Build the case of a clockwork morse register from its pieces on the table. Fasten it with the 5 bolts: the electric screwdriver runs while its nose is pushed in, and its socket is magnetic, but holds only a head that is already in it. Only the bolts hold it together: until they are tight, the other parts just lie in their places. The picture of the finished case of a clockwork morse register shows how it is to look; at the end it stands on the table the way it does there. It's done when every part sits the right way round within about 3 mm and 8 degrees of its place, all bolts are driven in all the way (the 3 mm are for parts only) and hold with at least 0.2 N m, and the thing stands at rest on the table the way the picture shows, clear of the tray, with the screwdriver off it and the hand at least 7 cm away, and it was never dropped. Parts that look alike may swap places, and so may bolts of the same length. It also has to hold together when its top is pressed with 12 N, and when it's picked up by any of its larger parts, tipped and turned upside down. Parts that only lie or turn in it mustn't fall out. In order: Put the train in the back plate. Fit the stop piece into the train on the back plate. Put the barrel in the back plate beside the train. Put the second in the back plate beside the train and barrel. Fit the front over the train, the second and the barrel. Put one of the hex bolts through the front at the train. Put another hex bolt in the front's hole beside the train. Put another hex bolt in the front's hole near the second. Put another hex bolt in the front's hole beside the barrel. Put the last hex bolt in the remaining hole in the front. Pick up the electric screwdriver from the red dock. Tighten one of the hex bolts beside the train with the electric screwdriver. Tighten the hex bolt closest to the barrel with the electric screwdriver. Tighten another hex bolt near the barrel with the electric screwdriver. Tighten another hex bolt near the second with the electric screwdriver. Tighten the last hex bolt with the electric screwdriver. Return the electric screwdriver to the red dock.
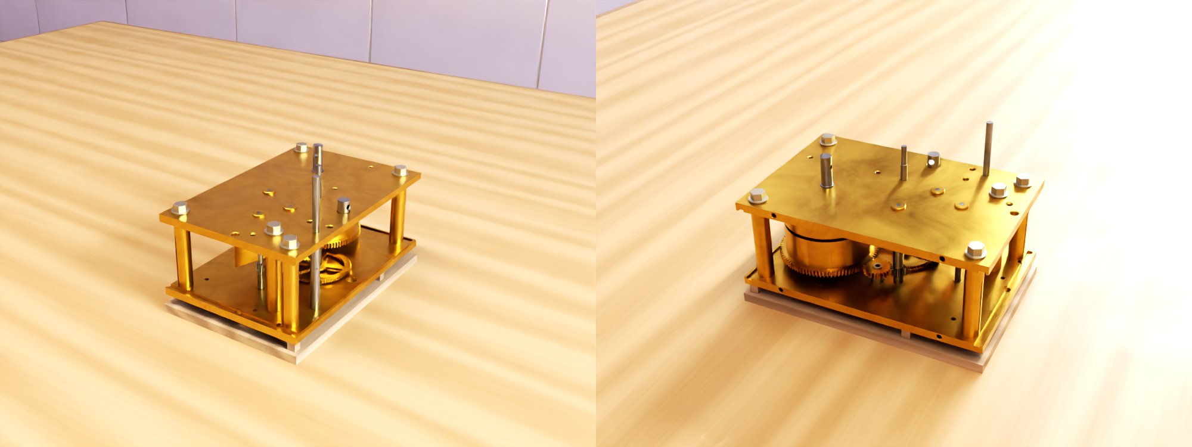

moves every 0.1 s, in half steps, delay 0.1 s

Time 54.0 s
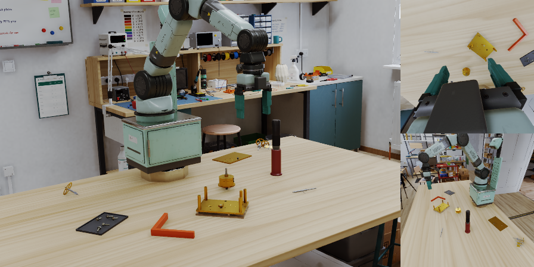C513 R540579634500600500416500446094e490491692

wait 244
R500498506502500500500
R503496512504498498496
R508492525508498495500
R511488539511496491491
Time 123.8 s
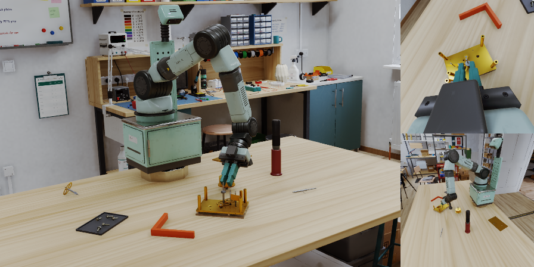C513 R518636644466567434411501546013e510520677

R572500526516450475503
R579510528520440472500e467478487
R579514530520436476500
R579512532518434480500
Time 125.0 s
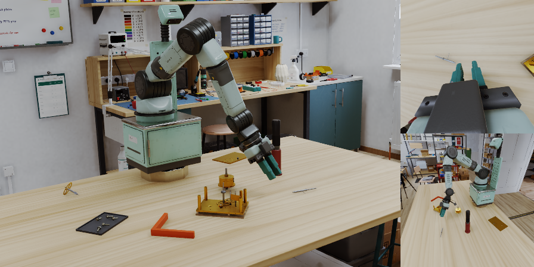C513 R564640664551584483434526429023e497517669

R559514531496432520500
R559514529494436525500
R558512527490438529504
R556512525487440531500
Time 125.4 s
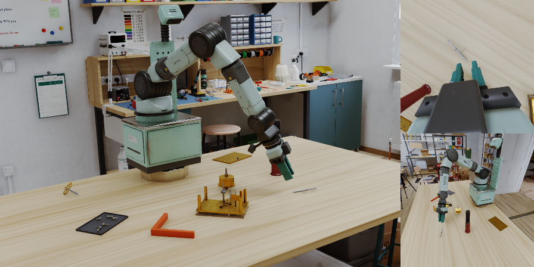C513 R577643670540591506475517405023e508521675

R558512525483442536500
R552514522481450538500
R548510520481458534497
R531508511486472523500
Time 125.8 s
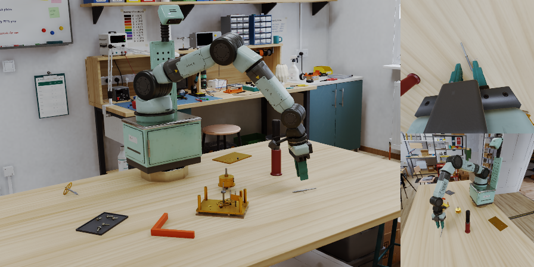C513 R589645675512599507514505401027e526531690

R519506506491482513500
hold
R502500502498498502500
hold
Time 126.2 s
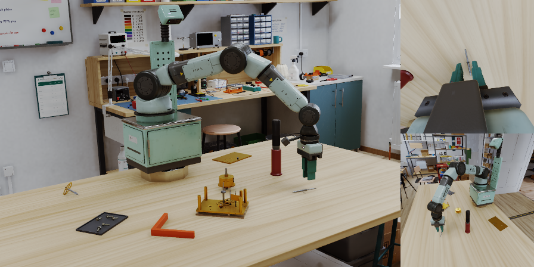C513 R594647677500600500529500404024e532538696

hold
hold
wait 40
R500502500500500500503
R500506500
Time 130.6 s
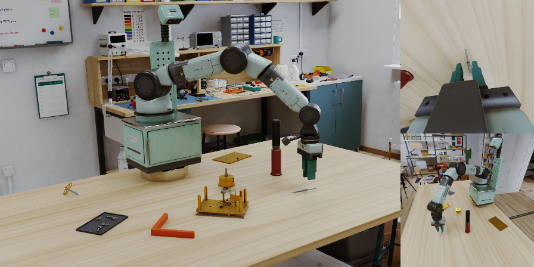C513 R594646677500600500529500404024e532538697

R502512500500500500493
R504522500
R504532500500502500494
R504536500
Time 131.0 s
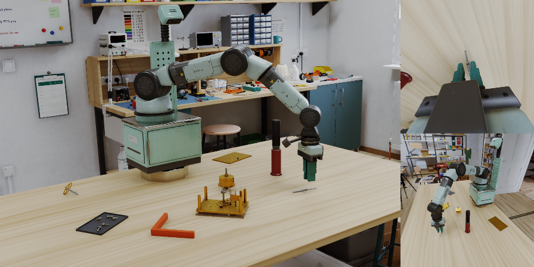C513 R594649677500600500529500404017e533540697

R504534500
R500526502
R500516502
R500508500
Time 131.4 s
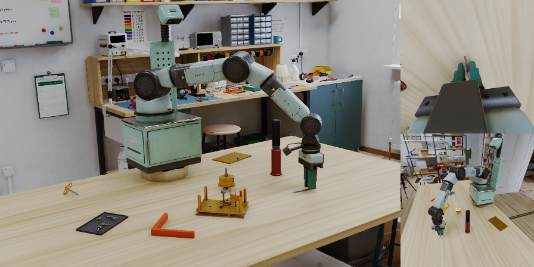C513 R595656677499600500528500404015e534546697

R500506500
R500504500
R500504500
hold
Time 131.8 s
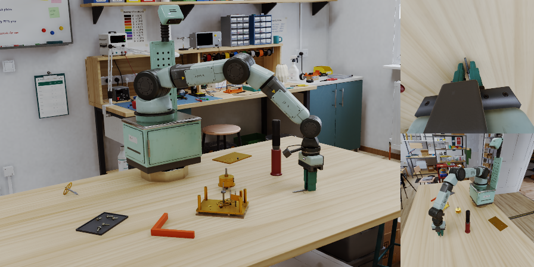C513 R595658677500600500528500404015e535548697

hold
R500500500500500500484
hold
hold
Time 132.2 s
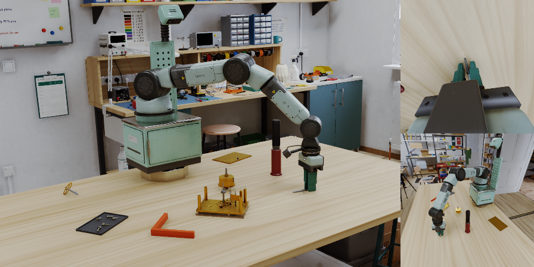C513 R595658677500600500528500404011e535548697

hold
hold
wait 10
R500494502
R500486502
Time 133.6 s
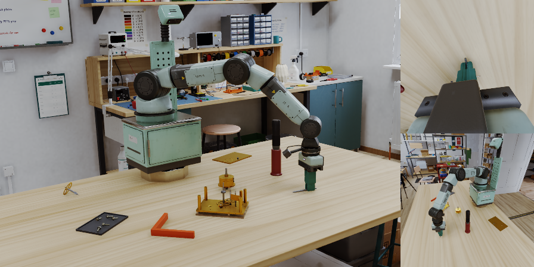C513 R595658677500600500528500404003e535548697

R498476502500486500500
R494472502500468500500
R492478503500454500500
R488492503500444500500
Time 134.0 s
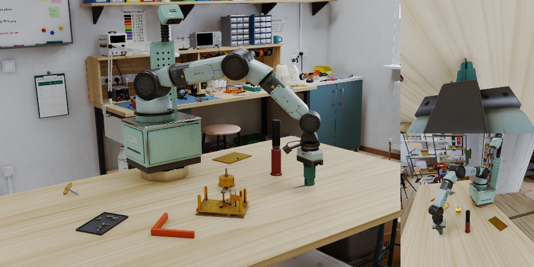C513 R594653678500600500543500410003e533544696

R488500505500438500500
R488502505500436500500
R490506503500444500500
R492514503500456500500
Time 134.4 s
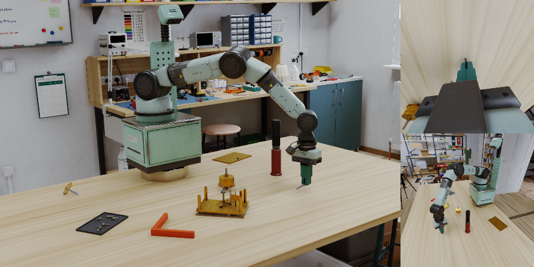C513 R592653679500600500578500438003e531541693

R494522502500472500500
R496522502
R500516500
R500510500
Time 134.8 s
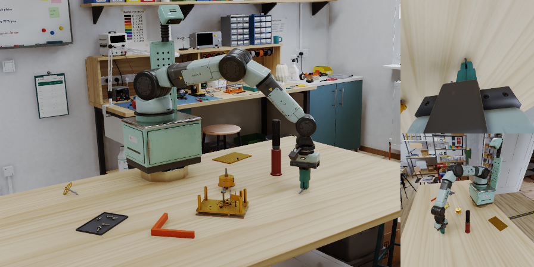C513 R591657679500600500588500452003e531543691

R500506500
R500502500
hold
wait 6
R500500500500500500514
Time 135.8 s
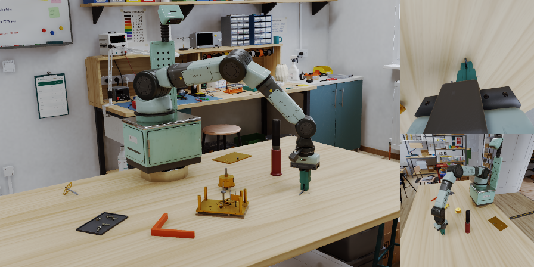C513 R591658679500600500588500452003e531544691

R500500500500500500513
hold
hold
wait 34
R500492500
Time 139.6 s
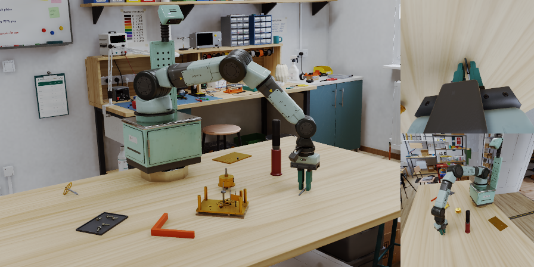C513 R591658679500600500588500452016e531544691

R500482500500500500505
R500468502494500504500
R500456504489500511507
R503464508476498522500
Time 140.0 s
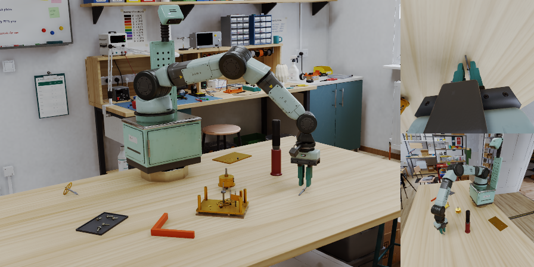C513 R591653679498600497588500452022e531541692

R505476512458498532503
R505484516448498530500
R507482513444498525500
R507484509455498516500
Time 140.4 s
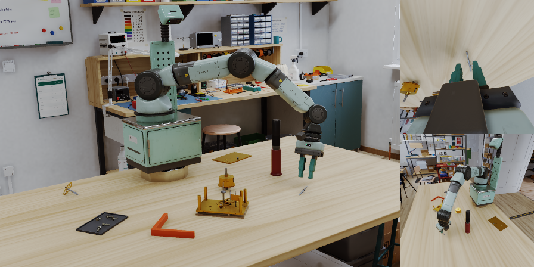C513 R592647682478592467588504452026e539544710

R507488507469498509500
R502494502484500505500
R500500502494500502500
hold
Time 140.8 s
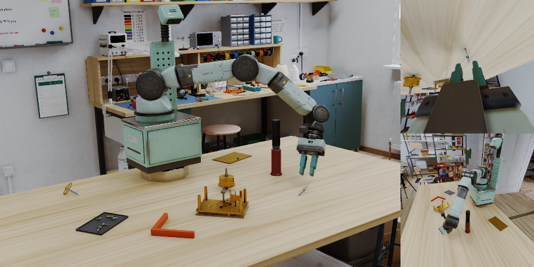C513 R593645683473582450588500452026e542550722

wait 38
R500502498500500500503
R498508498
R496518496500500500493
R496528494
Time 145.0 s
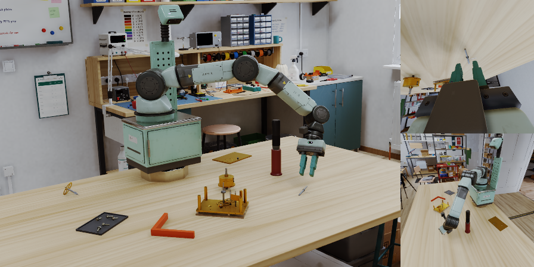C513 R592646683473582450588500452029e543550722

R495534490500500500487
R495536490
R495530492
R496518494
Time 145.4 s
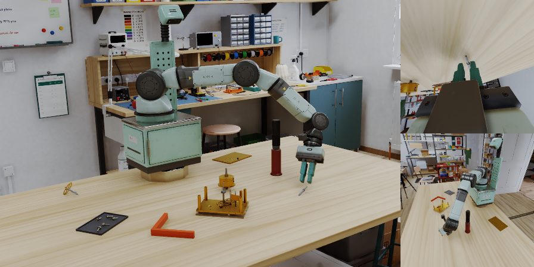C513 R591653681473582450588500452016e543555721

R498512496
hold
R500504498
R500502498
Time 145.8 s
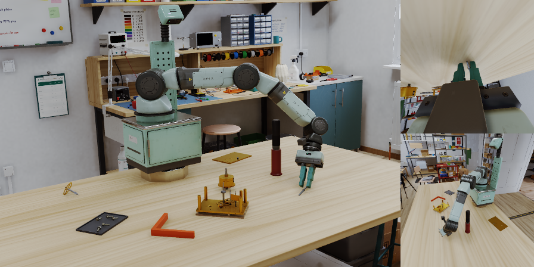C513 R591656680473582450588500452016e543558721

R500504498
hold
R500502500
R500502500500500500484
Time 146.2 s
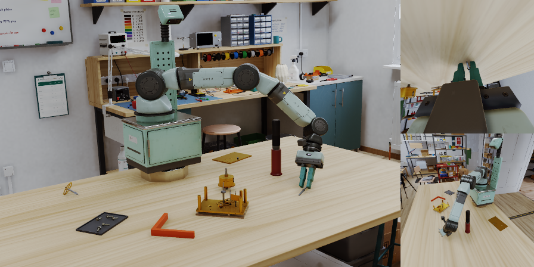C513 R591656680473582450588500452016e543558721

hold
hold
hold
hold
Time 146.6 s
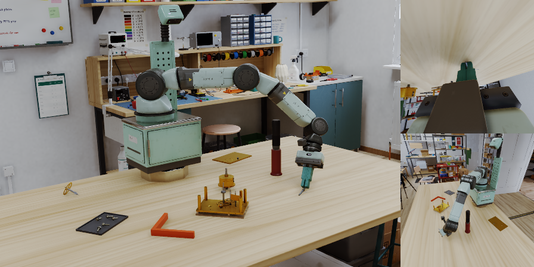C513 R591656680473582450588500452003e543558721

hold
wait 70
R498492500
R498480500
R498456496502502496500
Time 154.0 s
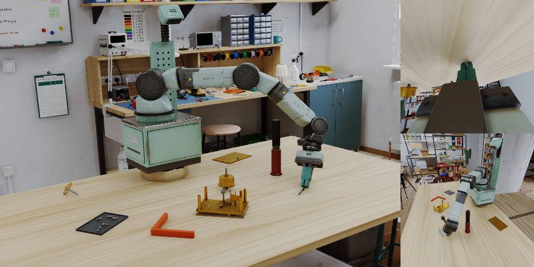C513 R591655680473582450588500452003e543557721

R489438493503506492500
R466440483512520477500e474390480
R442458475521534460500
R429468470522542452500
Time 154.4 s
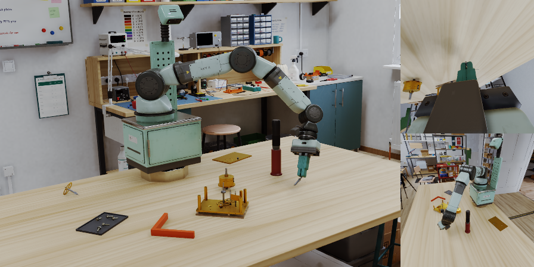C513 R586644677479588457582492444003e540541719

R429470470522546452500
R433474469520548452500
R437474469516548452500
R437472467514552455500
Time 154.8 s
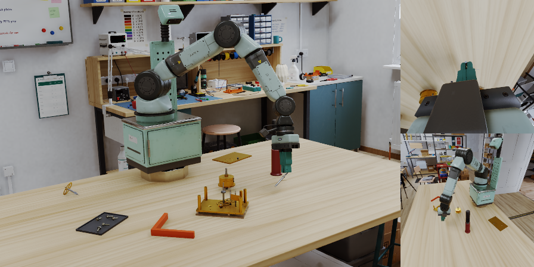C513 R571638671503597474552477418003e528517709

R439472465514554455500
R441472465512554455500
R441474465508554455500
R439472463504554455500
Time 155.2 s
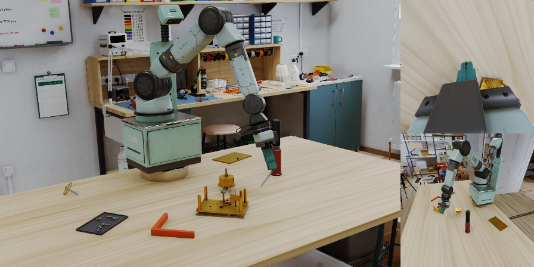C513 R558632663527594477506475403003e515505701

R443470463502554458500
R440470459500556456500
R438470457498556456500
R434470457494556456500
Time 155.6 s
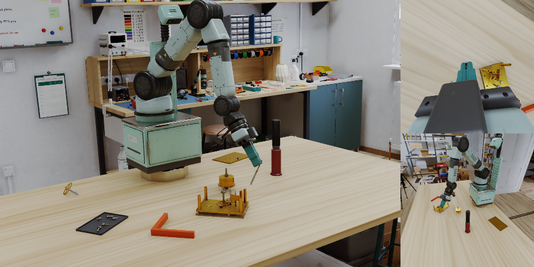C513 R544626655544582463459482411003e505499695

R436470457493554458500
R436476457489552459500
R441488461487548463500
R460514475492532477500
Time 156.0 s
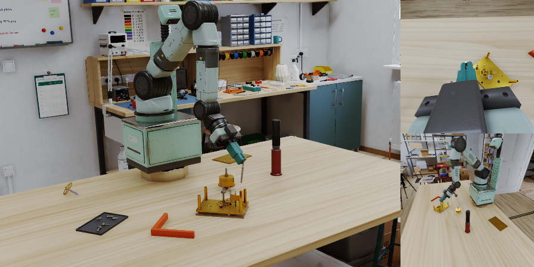C513 R530620646547564440424496435003e501500689

R483538489495512490500
R496550498
R500552502500500500500
R502544502
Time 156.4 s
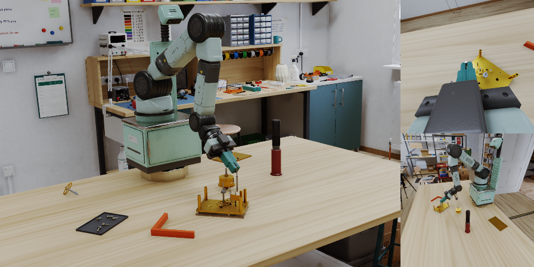C513 R526628644545559433417500444003e506510682

R502534500
R500516500
hold
hold
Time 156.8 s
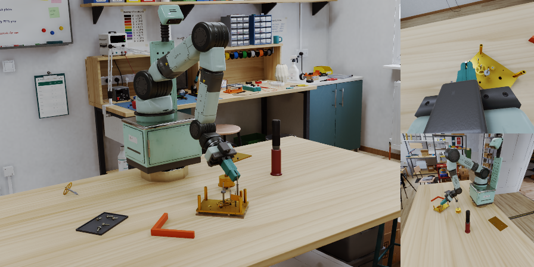C513 R526633644546559433417500444003e509518678

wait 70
R502502500
R502506498500498498500
R502510498500496498500
R500510498500496498500
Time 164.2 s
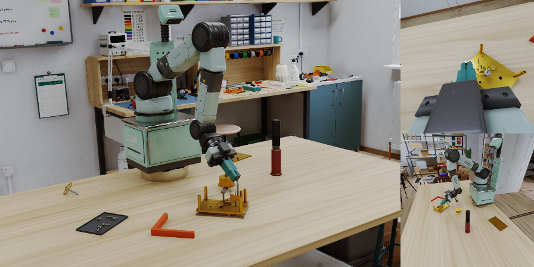C513 R527634644546559434418500443003e509518678

R500508498
R500506500
hold
hold
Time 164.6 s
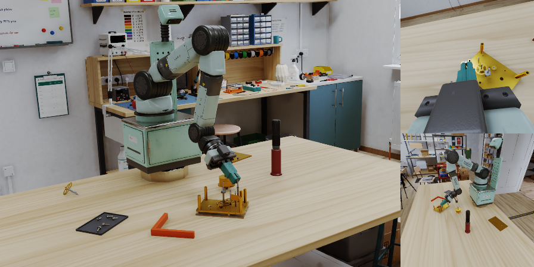C513 R527636644548558434419501442003e509521676

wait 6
R500502500
R500506500
R500508500498498502500
hold
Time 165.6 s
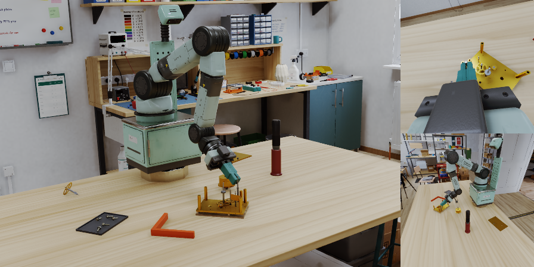C513 R527637644548558434419501442003e509522676

hold
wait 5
R500502500500500500515
R500502500500500500510
hold
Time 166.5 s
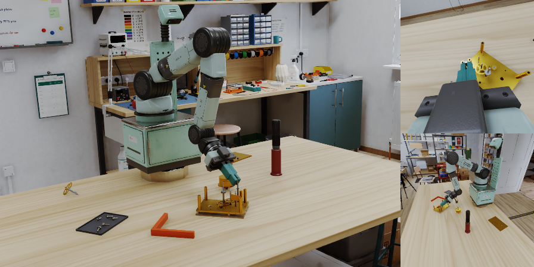C513 R527637644548558434419500441005e510522676

hold
hold
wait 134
R496492504
R493482509502500500504
